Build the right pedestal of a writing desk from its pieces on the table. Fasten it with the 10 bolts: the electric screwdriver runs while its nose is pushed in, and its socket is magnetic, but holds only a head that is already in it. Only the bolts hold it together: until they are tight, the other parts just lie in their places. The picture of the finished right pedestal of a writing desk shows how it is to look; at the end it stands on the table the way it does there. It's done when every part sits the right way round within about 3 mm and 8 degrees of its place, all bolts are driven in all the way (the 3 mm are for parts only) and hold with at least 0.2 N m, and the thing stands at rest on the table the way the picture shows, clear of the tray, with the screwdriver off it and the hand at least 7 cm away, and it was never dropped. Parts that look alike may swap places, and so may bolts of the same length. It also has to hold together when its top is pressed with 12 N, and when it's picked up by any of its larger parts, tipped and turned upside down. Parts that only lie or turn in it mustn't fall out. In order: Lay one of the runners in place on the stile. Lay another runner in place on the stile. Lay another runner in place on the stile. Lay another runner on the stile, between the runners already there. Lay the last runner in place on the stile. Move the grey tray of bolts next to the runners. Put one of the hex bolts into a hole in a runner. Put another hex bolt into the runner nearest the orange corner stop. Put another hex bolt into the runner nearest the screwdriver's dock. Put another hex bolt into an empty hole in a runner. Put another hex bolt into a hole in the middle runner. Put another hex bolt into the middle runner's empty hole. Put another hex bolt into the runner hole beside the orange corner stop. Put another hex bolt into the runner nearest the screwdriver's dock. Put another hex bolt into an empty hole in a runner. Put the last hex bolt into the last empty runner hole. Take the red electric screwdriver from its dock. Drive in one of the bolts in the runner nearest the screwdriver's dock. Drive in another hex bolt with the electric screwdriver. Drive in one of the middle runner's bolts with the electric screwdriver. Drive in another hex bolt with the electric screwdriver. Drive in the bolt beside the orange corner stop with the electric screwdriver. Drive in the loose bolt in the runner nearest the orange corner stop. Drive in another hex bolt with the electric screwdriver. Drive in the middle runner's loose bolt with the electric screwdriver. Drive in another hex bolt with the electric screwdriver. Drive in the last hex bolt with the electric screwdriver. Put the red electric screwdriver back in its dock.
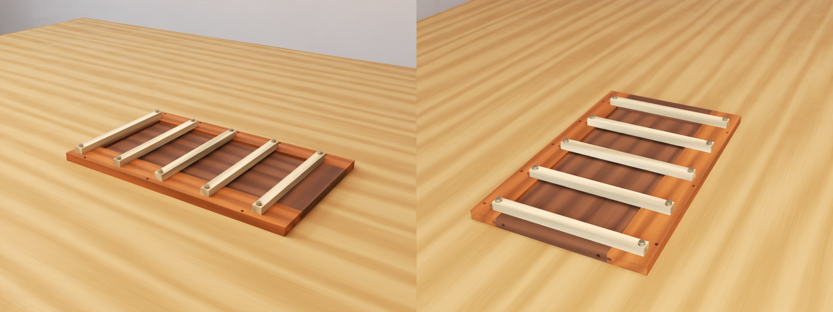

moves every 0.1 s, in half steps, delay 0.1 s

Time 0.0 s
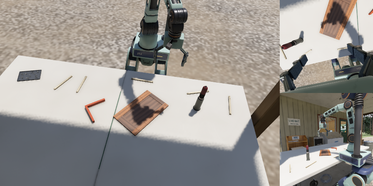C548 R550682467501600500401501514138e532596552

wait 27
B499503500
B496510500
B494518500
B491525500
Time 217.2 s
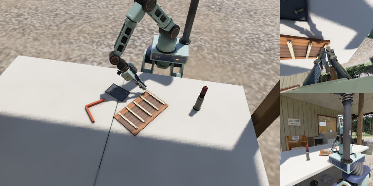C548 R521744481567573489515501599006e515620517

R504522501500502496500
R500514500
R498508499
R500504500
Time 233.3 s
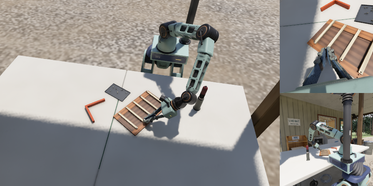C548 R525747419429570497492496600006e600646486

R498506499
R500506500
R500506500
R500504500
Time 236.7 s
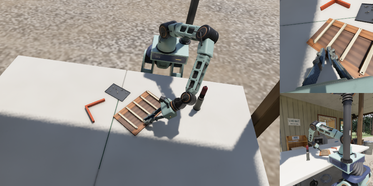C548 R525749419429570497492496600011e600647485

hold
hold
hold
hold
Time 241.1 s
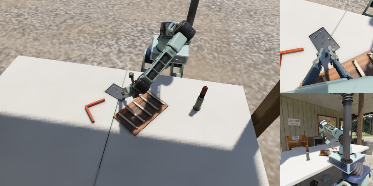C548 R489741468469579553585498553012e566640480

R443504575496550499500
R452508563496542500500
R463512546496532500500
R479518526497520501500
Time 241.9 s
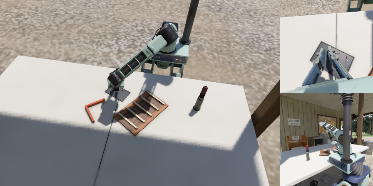C548 R476748484493581558599498514012e545646479

R502508501
hold
R500502500
hold
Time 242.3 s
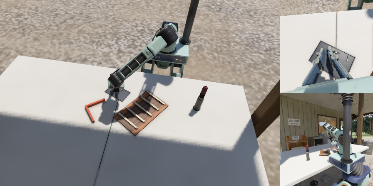C548 R476749484493581558599498515012e545647479

hold
hold
hold
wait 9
R500504500
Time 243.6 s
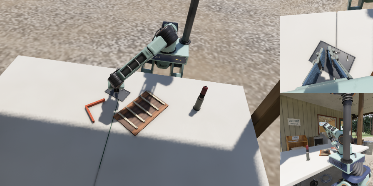C548 R476749484493581558599498515012e545647479

R498506499
R498508499
R500508500500500500497
R502506501
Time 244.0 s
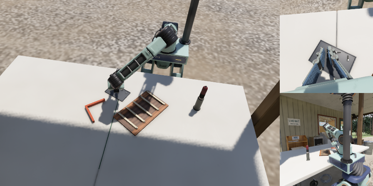C548 R476751484493581558599498515012e545648479

R502504501
hold
R502502501500500500497
hold
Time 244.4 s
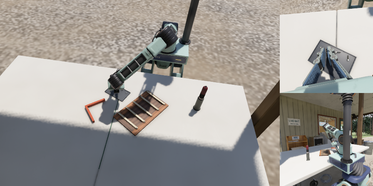C548 R476751484493581558599498515007e545648478

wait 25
R500496500
R500490500
R500478500
R500468500498500499500
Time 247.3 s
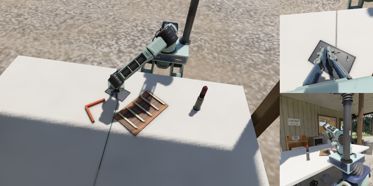C548 R476750484493581558599498515006e545647479

R504464495490496498500
R512468492482492497500
R520476482471486493500
R527488474461482489500
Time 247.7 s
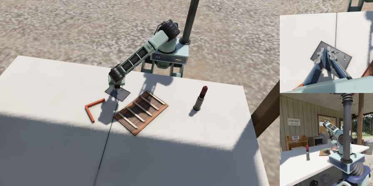C548 R477744484492585552598498518006e547639483

R531496471454478486500
R532500467449476482500
R532500467450476480500
R535500466450476479500
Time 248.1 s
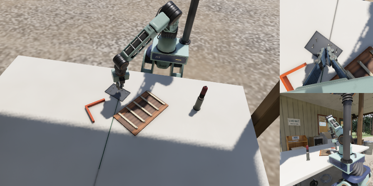C548 R483742478495598520594497534006e547622497

R534498468456478476500
R531498471458478475500
R528500472458478475500
R530500473459478473500
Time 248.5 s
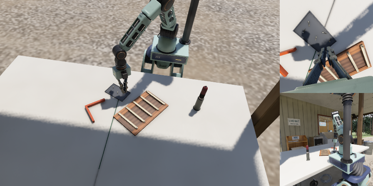C548 R490743471511599487586497551006e536613511

R531498471460478470500
R531498469461476468500
R531502471462476466500
R530506473465478467500
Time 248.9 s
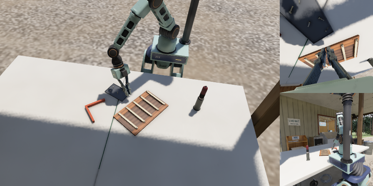C548 R496742465534587464575497566006e523615518

R523512479473484475500
R516516487483490483500
R507520494491494490500
R503522497
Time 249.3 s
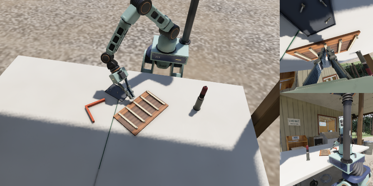C548 R501745461554571455566498575006e510625518

R500518500
R500510500
R500506500
hold
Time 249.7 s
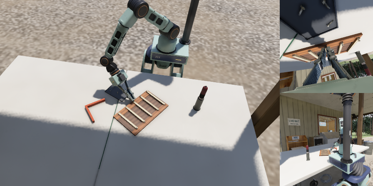C548 R502748460556569454565498576006e507628517

hold
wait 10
R499502502
R499504502
R500504500
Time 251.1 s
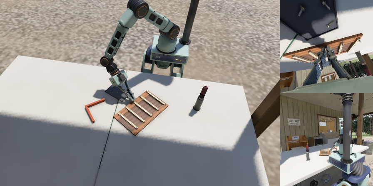C548 R502749460556569454565498576006e507628517

R500506500
R500506500
hold
hold
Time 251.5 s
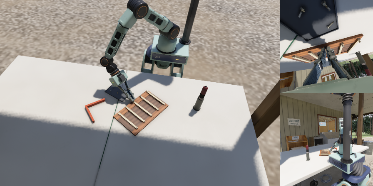C548 R502749460556569454565498576006e506629517

hold
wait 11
R500502500
R500498500
hold
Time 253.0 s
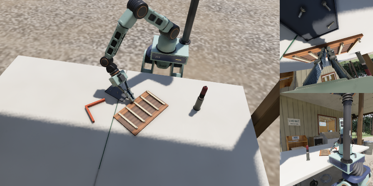C548 R502749460556569454565498576006e506629517

R500498500
hold
R501502498
R501504498
R501504498
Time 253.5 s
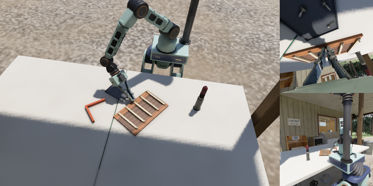C548 R502749460556569454565498576006e506628517

hold
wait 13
R500500500
R498498499
R498496499
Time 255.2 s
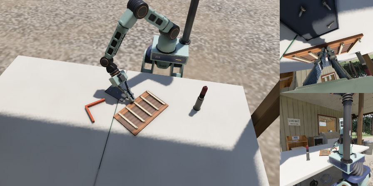C548 R502749460556569454565498576006e506629517

hold
R501502498
R501504498
R500504500
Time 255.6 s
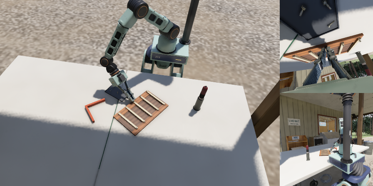C548 R501749460556569454565498576006e507628516

R499504502
hold
hold
hold
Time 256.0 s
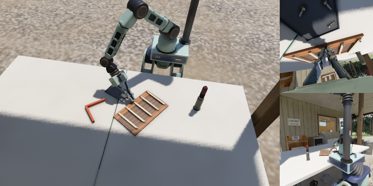C548 R501749460556569454565498576006e506629516

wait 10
R499502502
R497498501
R497496501
R500496500
hold
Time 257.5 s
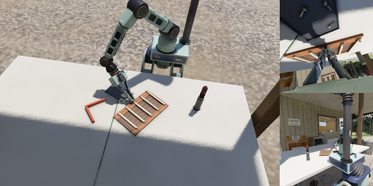C548 R501749460556569454565498576006e506628517

R500502500
R500504500
R500506500
hold
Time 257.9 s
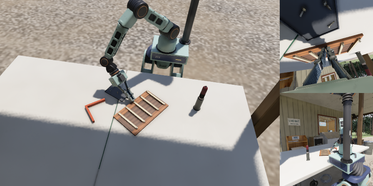C548 R501749460556569454565498576006e506629517

hold
hold
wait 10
R500500500500500500505
hold
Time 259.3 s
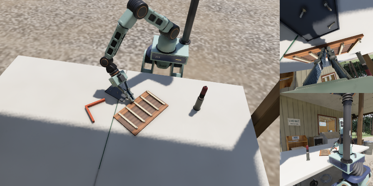C548 R501750460556569454565498576006e506629516

hold
hold
hold
hold
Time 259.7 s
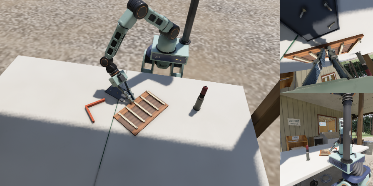C548 R501750460556569454565498576012e506629516

hold
hold
hold
hold
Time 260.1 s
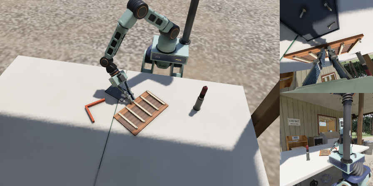C548 R501750460556569454565498576012e506629516

hold
hold
hold
hold
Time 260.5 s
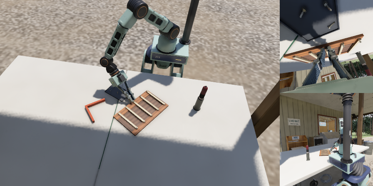C548 R501750460556569454565498576012e506629516

hold
hold
hold
hold
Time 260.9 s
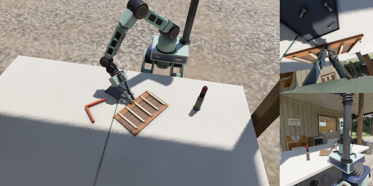C548 R501750460556569454565498576012e506629516

hold
hold
hold
hold
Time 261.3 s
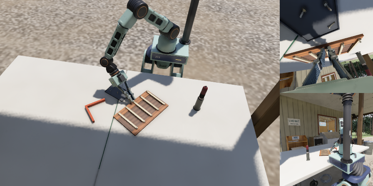C548 R501750460556569454565498576012e506629516

hold
hold
hold
hold
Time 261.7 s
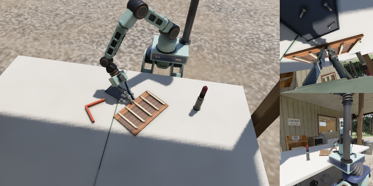C548 R501750460556569454565498576012e506629516

hold
hold
hold
hold
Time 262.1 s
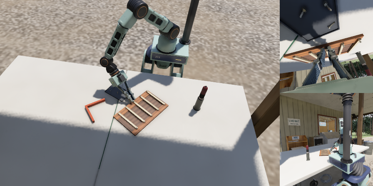C548 R501750460556569454565498576012e506629516

hold
hold
hold
hold
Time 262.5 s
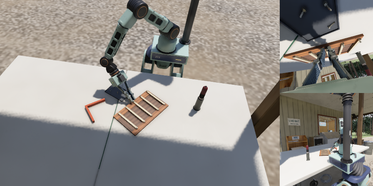C548 R501750460556569454565498576012e506629516

hold
hold
hold
hold
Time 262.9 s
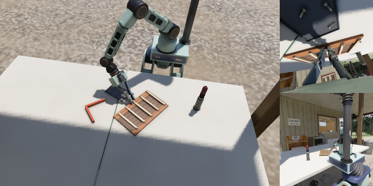C548 R501750460556569454565498576012e506629516

hold
hold
hold
hold
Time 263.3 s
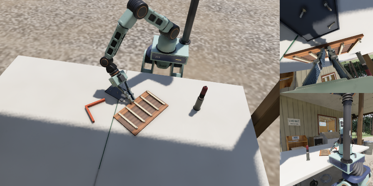C548 R501750460556569454565498576012e506629516

hold
hold
hold
hold
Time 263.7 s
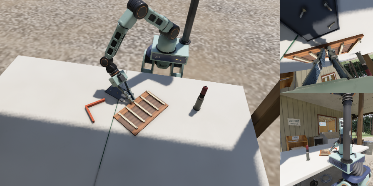C548 R501750460556569454565498576012e506629516

hold
hold
hold
R500494500
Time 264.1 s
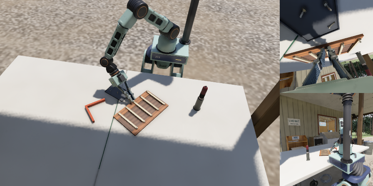C548 R501750460556569454565498576012e506629516

R499486502
R495478509500504500500
R485472516502510501500
R467472530503520503500
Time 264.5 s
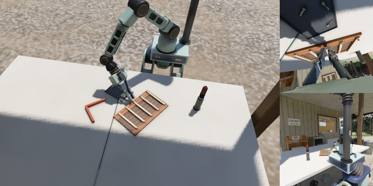C548 R500746461554569453567498574011e507627518

R451478543504530506504
R436490561506540507500
R428498571508546507500
R424500574510548508500
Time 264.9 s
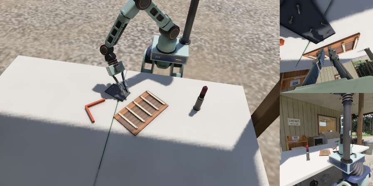C548 R489743472538573444583499555016e510620525

R425500572510548506497
R434506565510542506500
R444512556509536504500
R463518539507526503500
